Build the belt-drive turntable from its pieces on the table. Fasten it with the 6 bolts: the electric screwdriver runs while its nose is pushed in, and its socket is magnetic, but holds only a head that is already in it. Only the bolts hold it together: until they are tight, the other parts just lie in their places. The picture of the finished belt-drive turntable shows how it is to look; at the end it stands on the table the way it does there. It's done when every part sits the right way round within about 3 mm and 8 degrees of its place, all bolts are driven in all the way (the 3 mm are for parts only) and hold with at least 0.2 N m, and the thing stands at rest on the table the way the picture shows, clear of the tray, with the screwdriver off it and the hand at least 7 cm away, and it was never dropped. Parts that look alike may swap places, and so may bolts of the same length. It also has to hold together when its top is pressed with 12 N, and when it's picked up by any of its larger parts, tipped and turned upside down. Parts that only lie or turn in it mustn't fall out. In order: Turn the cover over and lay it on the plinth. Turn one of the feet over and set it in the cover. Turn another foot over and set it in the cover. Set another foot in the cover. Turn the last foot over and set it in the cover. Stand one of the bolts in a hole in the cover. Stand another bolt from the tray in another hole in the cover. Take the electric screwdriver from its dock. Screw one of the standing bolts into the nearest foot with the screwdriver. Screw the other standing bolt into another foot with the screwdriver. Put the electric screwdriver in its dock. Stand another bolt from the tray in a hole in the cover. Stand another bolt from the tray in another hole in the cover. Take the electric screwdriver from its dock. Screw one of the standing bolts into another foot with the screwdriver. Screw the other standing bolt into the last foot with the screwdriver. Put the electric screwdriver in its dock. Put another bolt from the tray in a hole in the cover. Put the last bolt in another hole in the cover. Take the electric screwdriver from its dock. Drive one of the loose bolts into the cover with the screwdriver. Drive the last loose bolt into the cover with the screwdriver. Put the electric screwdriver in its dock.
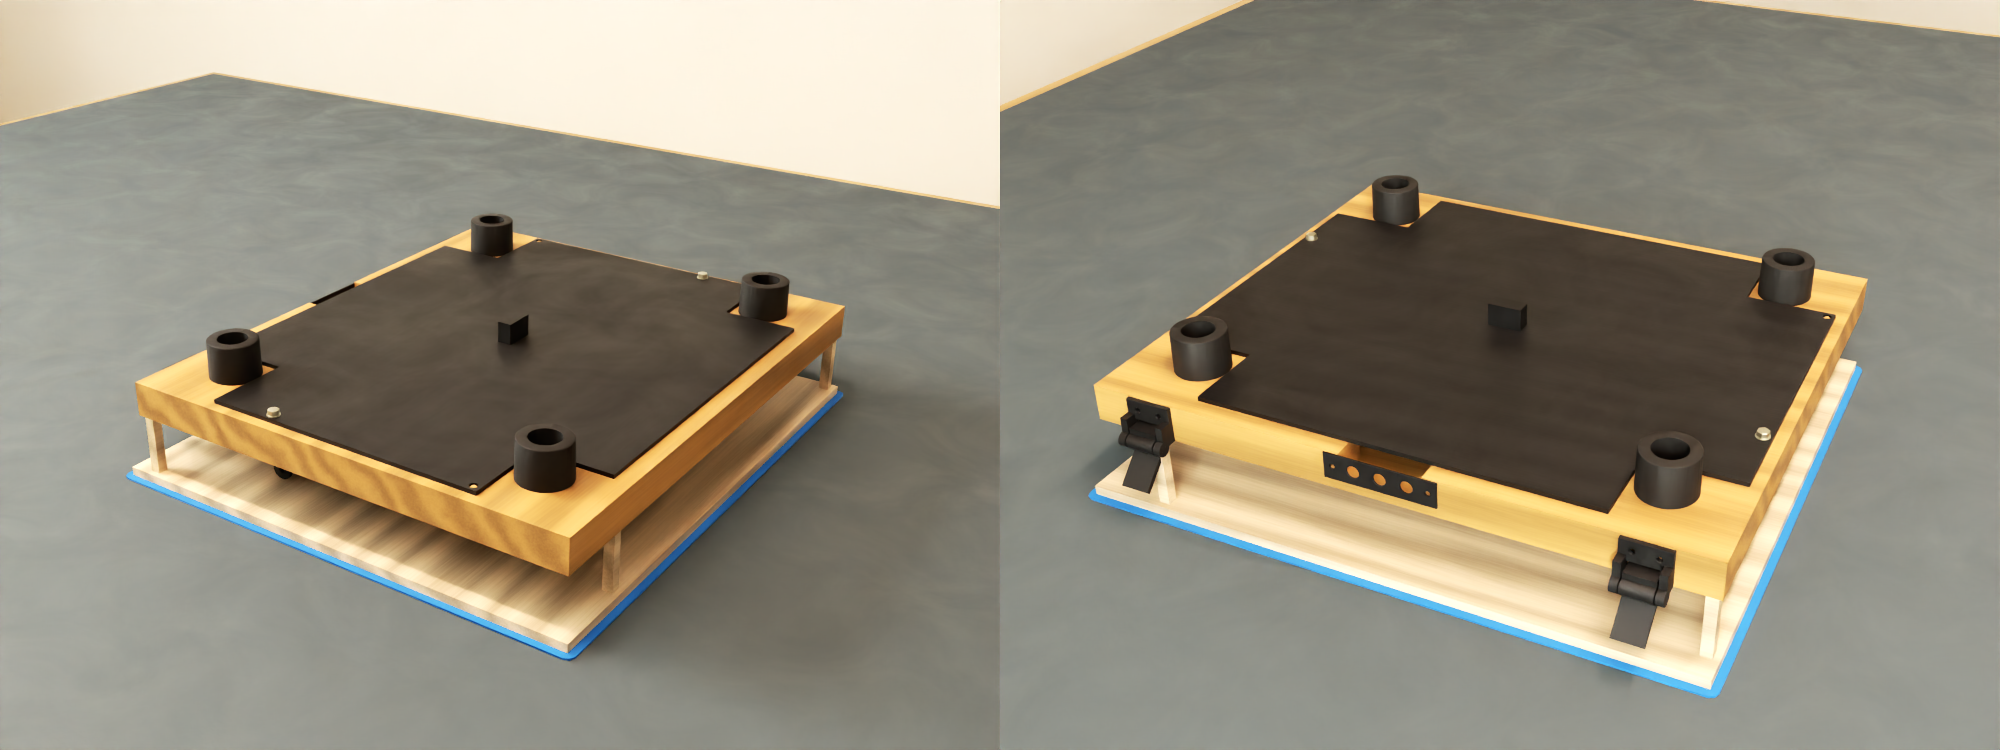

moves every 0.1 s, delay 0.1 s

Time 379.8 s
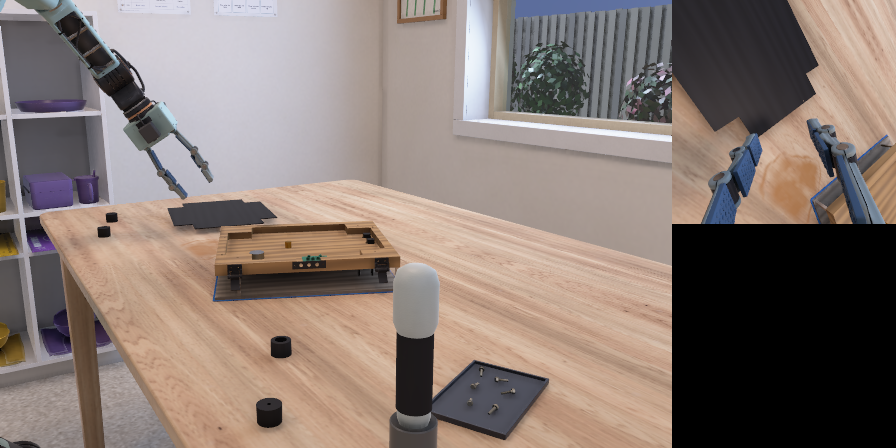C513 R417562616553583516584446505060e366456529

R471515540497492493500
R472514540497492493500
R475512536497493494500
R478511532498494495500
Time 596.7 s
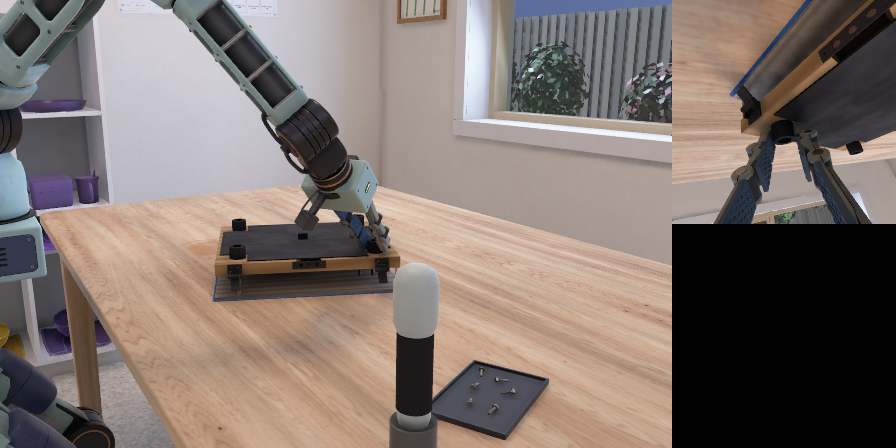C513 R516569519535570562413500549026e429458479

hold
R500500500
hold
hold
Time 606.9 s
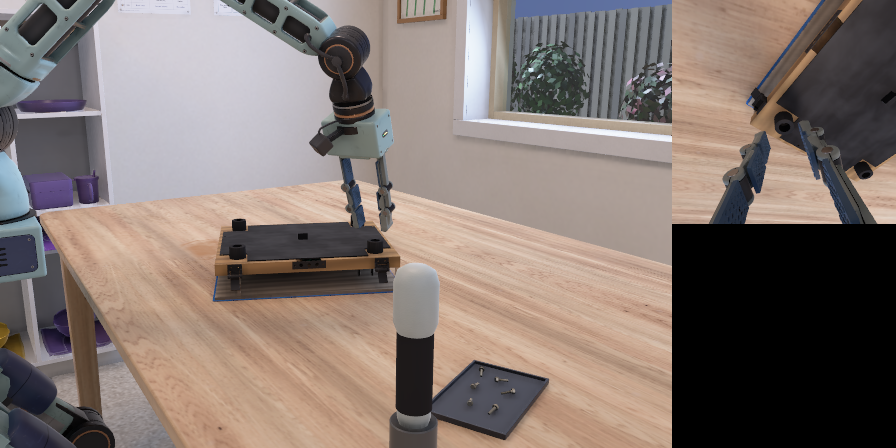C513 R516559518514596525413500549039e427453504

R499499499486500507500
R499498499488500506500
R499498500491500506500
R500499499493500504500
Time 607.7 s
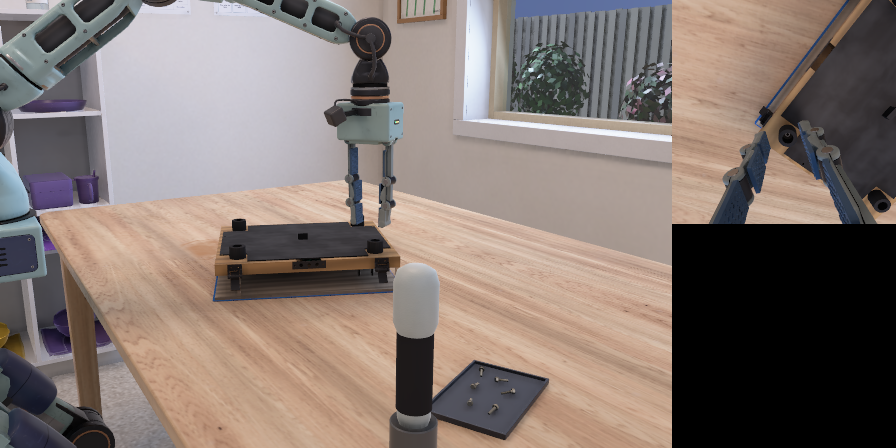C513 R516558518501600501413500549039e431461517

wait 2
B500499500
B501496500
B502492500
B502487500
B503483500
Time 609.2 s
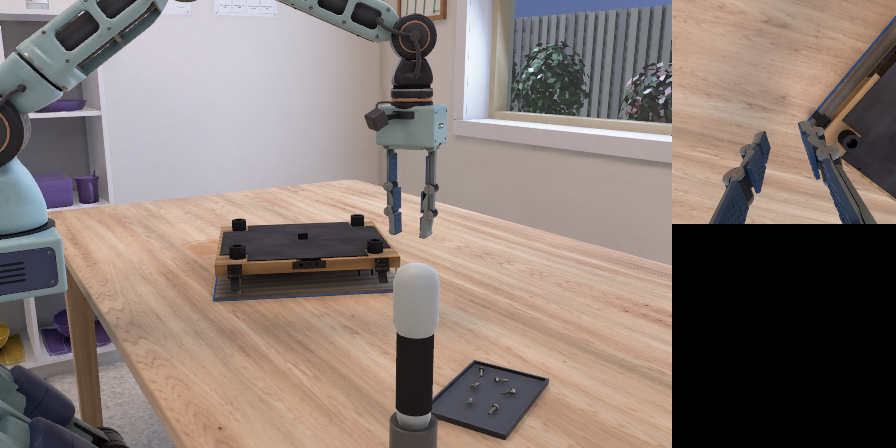C513 R532558498501600501413500549039e447461498

B506463500
B506463500
B506464500
B506465500
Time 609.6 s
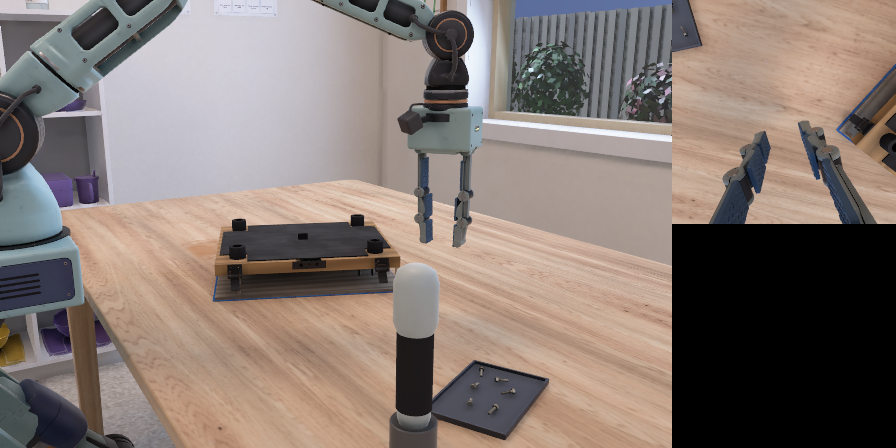C513 R543558485501600501413500549039e458461485

B506467500
B506469500
B505471500
B504475500
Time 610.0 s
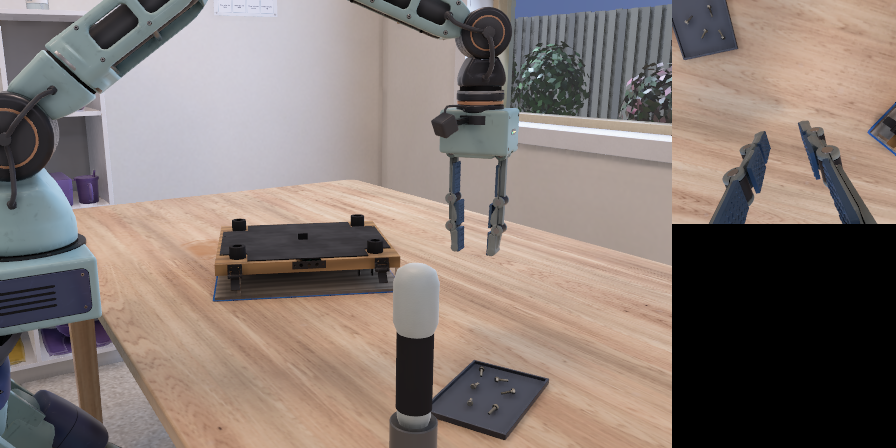C513 R552558474501600501413500549039e468461474

B504478500
B504482500
B503486500
B501490500
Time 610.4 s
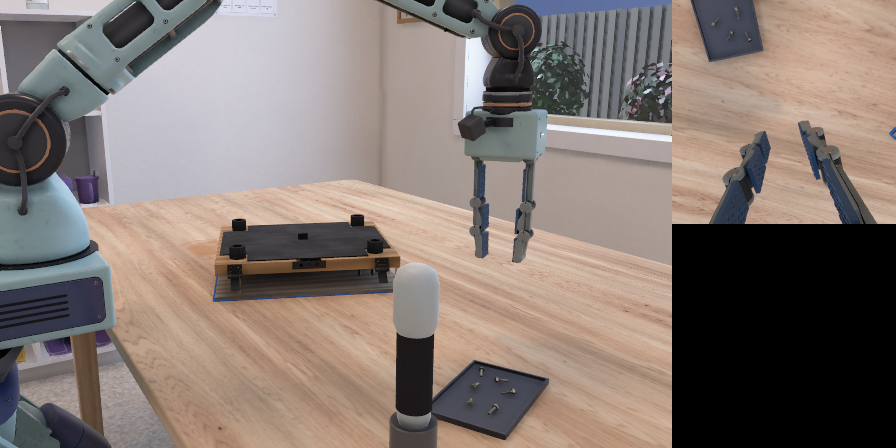C513 R559558467501600501413500549039e475461466

hold
B500499500
hold
hold
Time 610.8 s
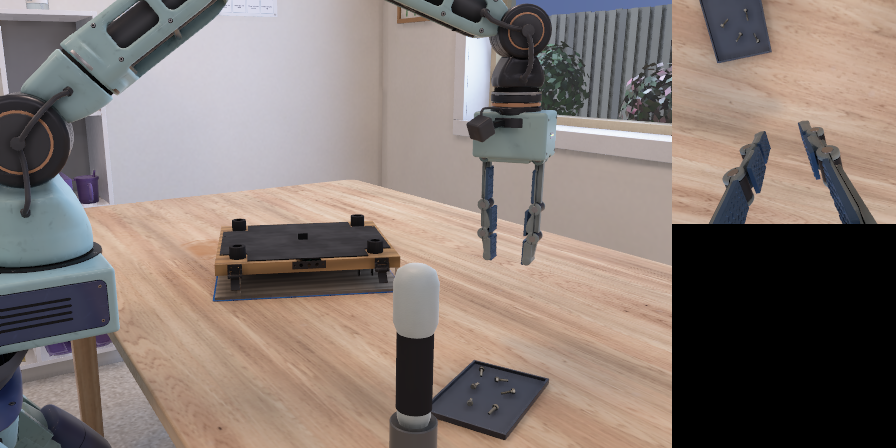C513 R560558464501600501413500549039e476461464

hold
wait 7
R500499500
R500494500e500494500
R500485500e500485500
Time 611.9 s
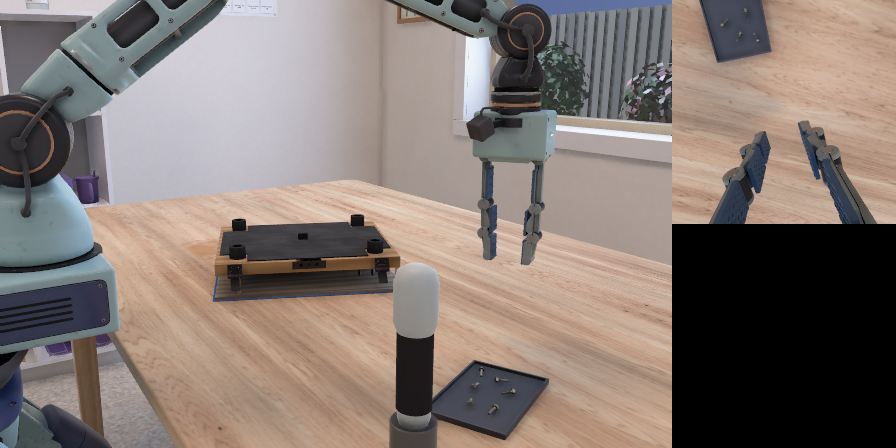C513 R560558464501600501413500549039e476461464

R500478500e500477500
R500475500e500474500
R500475500e501473500
R500477500e501475501
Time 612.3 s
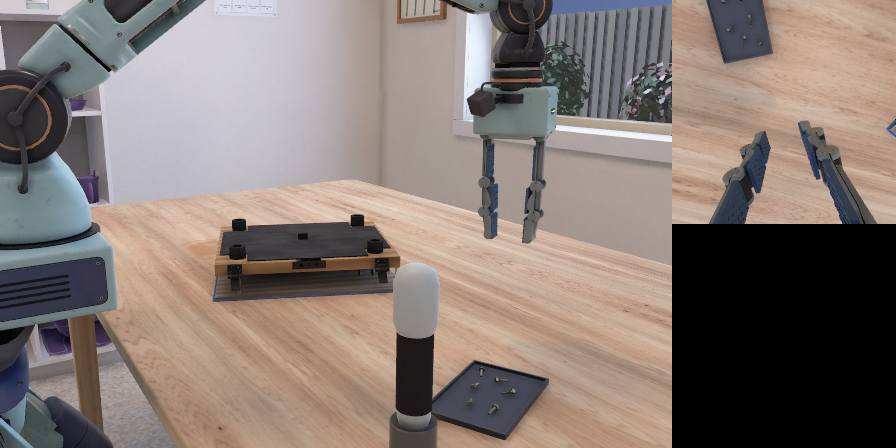C513 R560549464501600501413500549039e476453464

R500482500e502480501
R500491500
hold
R500501500
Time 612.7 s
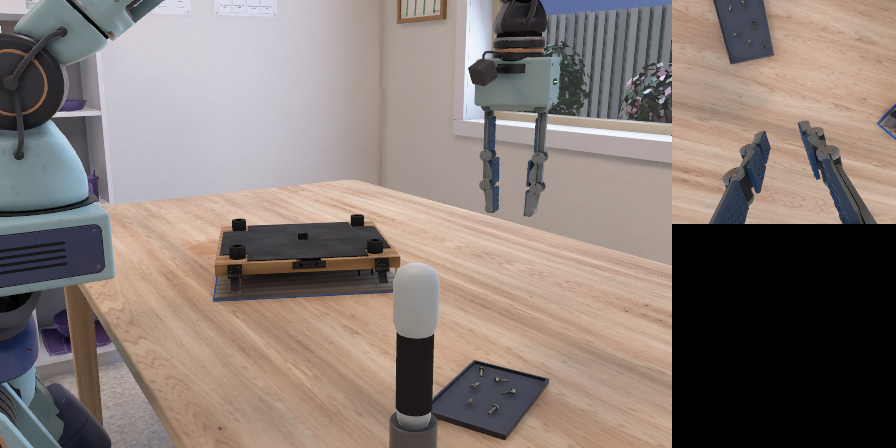C513 R561541464501600501413500549039e476445464

hold
hold
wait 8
R499501498500500500487
R497507491500501500500
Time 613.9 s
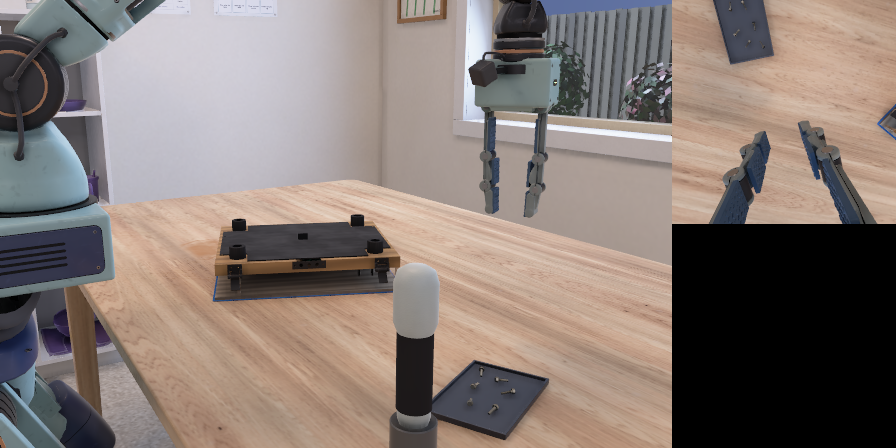C513 R560541464501600501413500549039e476445464

R495513483500502500500
R493519474500503500500
R491523468500504500500
R489527463500505500500
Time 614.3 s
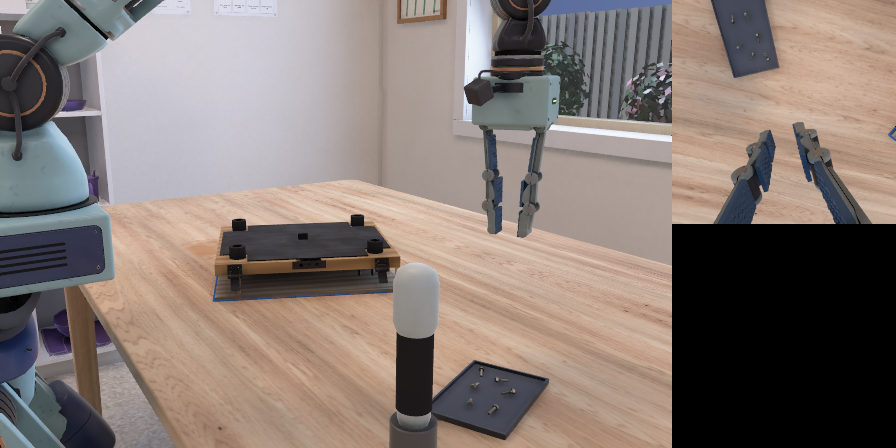C513 R558548456501600501415500552026e476444462

R487530459500506500500
R487532457500505500500
R488533456500505500500
R490531458500506500500
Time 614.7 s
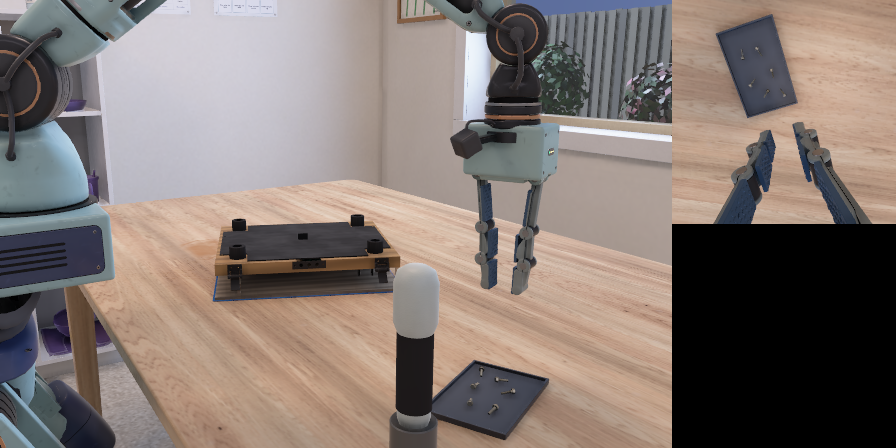C513 R553561438501600501419500559026e478445455

R489530459500505500500
R488528462500504500500
R490524468499504500500
R492520474499504500500
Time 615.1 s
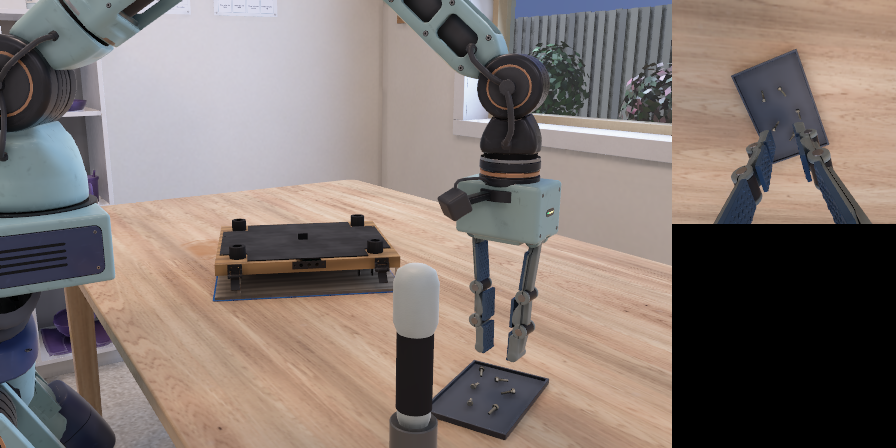C513 R548574420500600502424499565026e483450447

R495517479
R498513487500501500500
R499510493500501500500
R500506498
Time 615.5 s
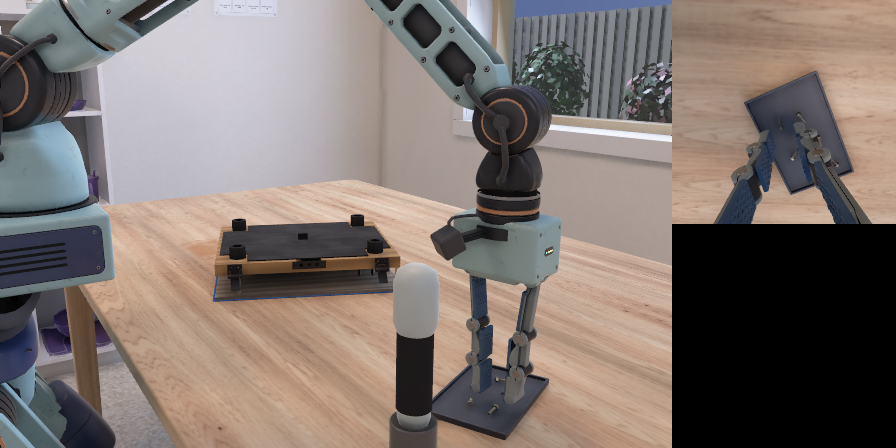C513 R546581413500600501426499567026e485454442

hold
hold
R500499500
hold
hold
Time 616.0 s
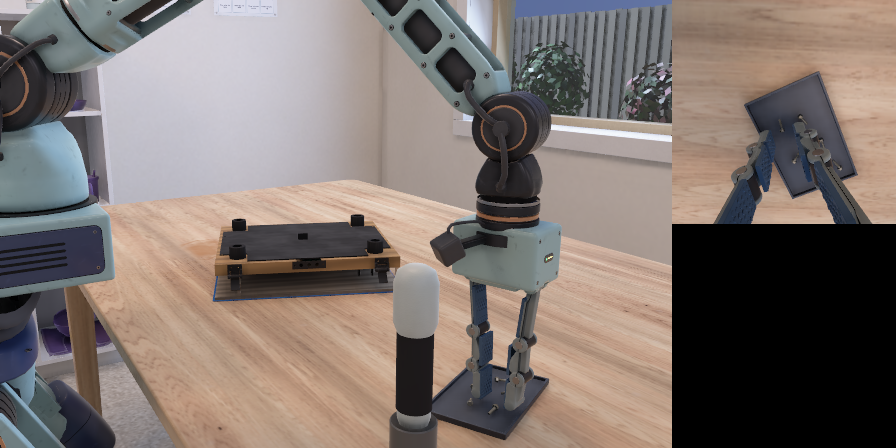C513 R546582412500600501426499567026e486455441

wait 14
R500500500500500500485
R501501500
R502502501
R501503501
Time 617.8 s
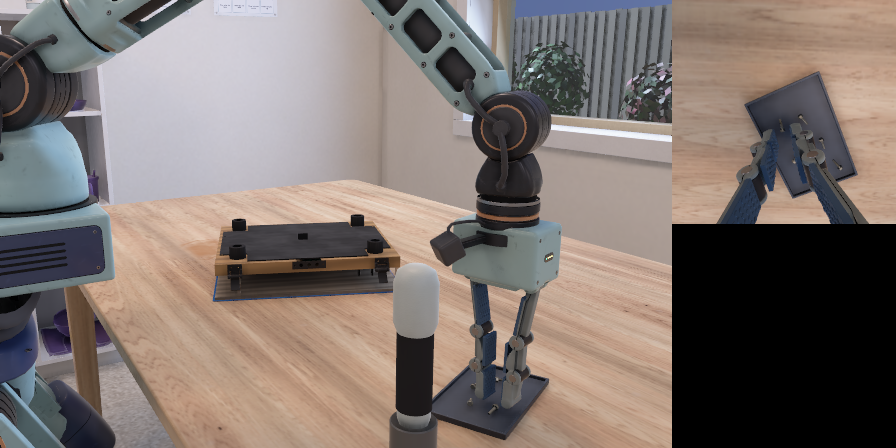C513 R546582412500600501426499567011e486455441

hold
R500502500
R500503501
R500503501
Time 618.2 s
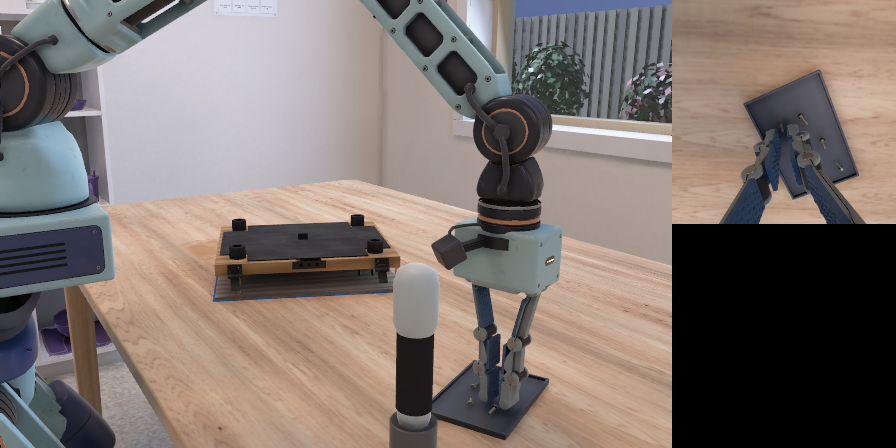C513 R546583413500600501426499567011e486456441

R499503501
hold
R500502500
R501502500
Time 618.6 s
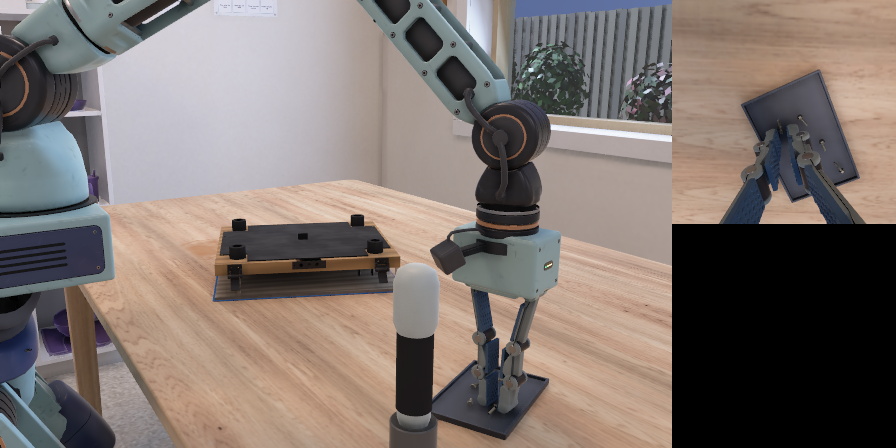C513 R546584413500600501426499567011e487456441

R501502500
hold
R500501500
R500502500
R500500500
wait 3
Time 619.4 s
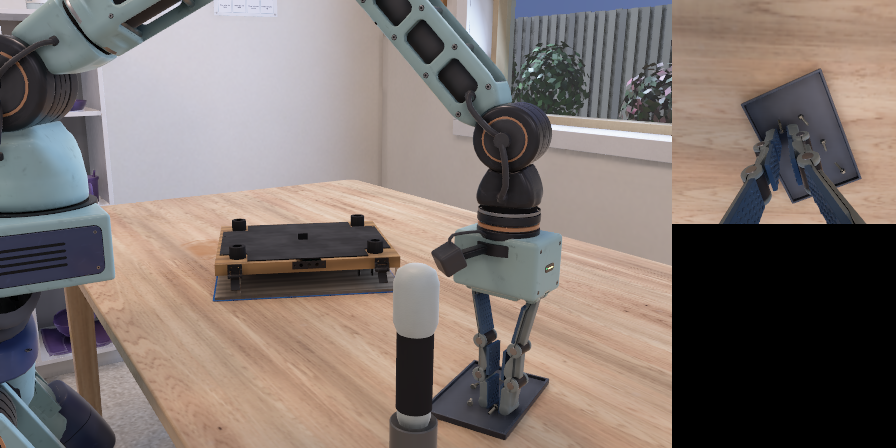C513 R546585413500600501426499567011e487457441

hold
hold
R500500500500500500494
R500500500500500500494
R500500500500500500494
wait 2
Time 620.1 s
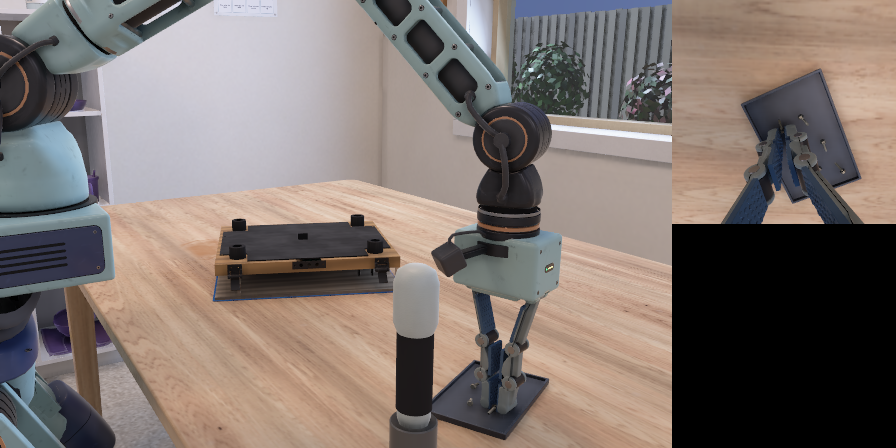C513 R546585413500600501426499567006e487457441

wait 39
R500499500
R499492500
R499484501500499500500
R499475505499497499500
R500471509499494499500
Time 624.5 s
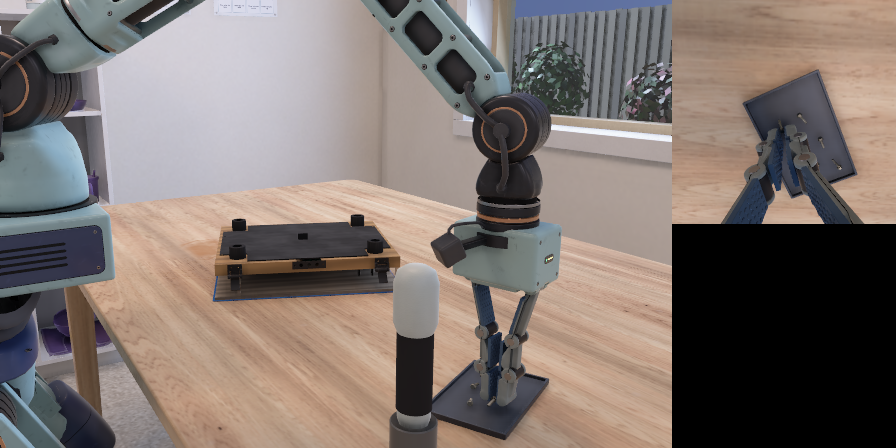C513 R546581413500600501426499567006e486454442

R500469518498489498500
R499470526497484497500
R497472536495479495500
R495476541494475495500
